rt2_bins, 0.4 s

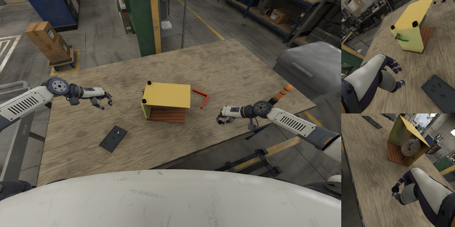R 465 -297 79, 0 12 -99, 50 86 10, 8, tips 15 31 124, 17 63 125, 7 45 63, -10 43 56, -22 42 51. L 515 354 172, -7 -9 -99, -73 69 -1, 28, tips 15 -25 125, 24 -68 126, 6 -68 125, -10 -40 66, -21 -39 59. Base. Head 0 58. Camera 119 0 720, 53 0 -85, 0 -100 0

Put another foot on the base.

0 130 143 165 181 128 128 255 128 126 129 127 130 128 128 128 128 128 128 128 128 128 128 123 76 156 104 150 158 176 128 128 128 128 127 128 128 127 128 128 128 128 128 128 128 128 128 128 128 128
